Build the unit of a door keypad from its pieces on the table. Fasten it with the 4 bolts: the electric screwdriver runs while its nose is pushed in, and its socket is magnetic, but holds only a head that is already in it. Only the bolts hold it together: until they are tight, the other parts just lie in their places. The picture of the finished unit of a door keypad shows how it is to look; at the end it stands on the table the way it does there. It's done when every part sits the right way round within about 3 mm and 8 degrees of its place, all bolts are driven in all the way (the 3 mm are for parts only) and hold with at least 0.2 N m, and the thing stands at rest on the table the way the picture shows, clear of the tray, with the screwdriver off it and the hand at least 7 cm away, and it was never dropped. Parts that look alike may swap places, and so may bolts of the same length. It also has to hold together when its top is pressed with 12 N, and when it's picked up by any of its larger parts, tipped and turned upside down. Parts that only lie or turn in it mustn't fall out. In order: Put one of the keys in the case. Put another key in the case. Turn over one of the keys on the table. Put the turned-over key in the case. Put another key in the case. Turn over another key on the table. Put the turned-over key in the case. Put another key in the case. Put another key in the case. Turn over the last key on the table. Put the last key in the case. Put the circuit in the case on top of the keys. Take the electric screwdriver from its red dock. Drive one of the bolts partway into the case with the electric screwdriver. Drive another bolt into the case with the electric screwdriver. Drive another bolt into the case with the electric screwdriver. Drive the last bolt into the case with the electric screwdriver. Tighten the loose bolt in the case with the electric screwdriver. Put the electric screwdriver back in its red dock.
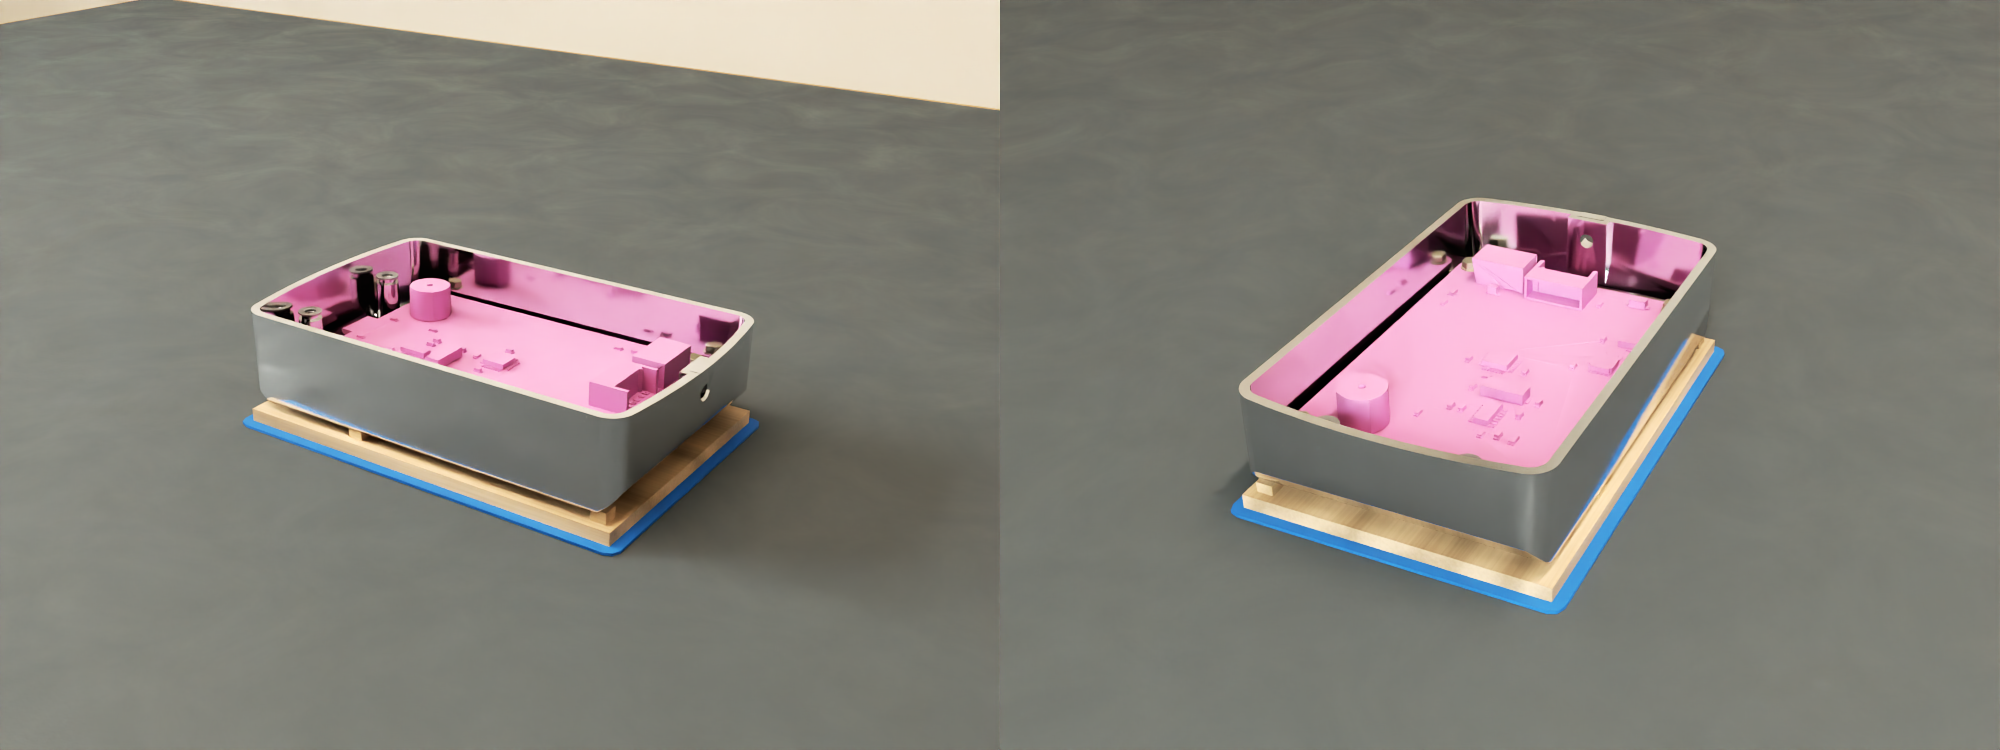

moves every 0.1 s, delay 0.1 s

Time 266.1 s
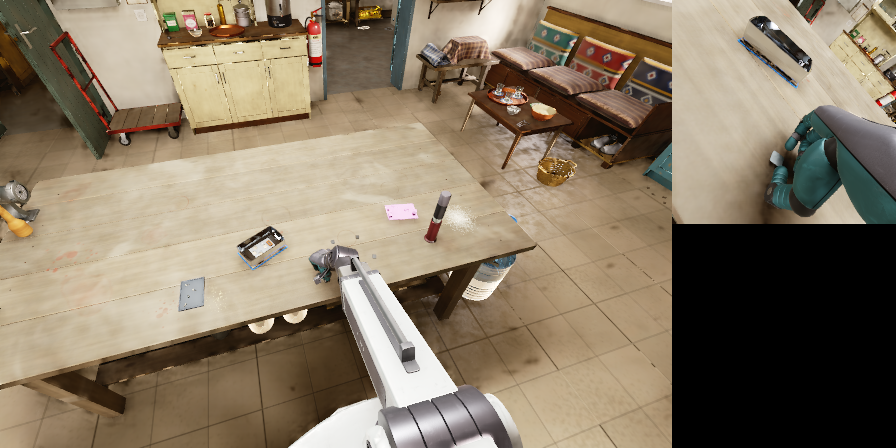C548 R489727399500600500441500580009t517528604i518567605m506536587r492531578l481533570e514665356

R499505500
R500504500
Ri500501501
hold
R500502500
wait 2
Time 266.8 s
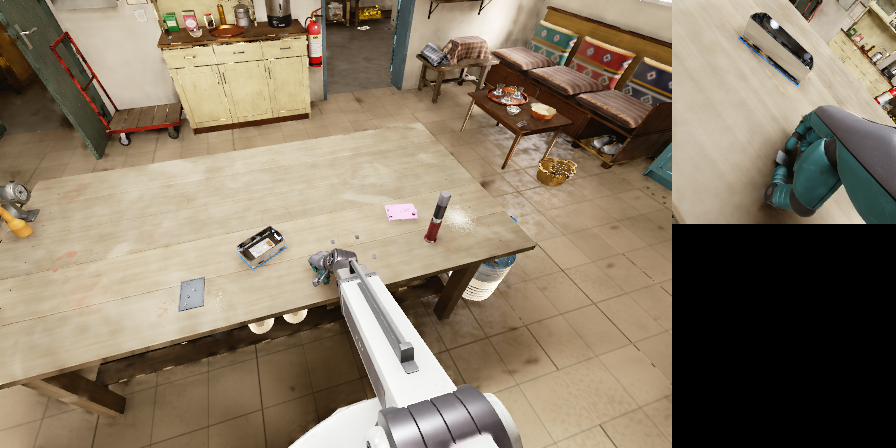C548 R488728398500600501441500581008t517528604i518567604m506536587r492531578l481533570e514667356

hold
Ri499501502
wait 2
Rt500502500i500499501
Rt500505500i500496500
hold
R501503500i500496500
Rt500502500i500496500
R501502500499500500500i500496500
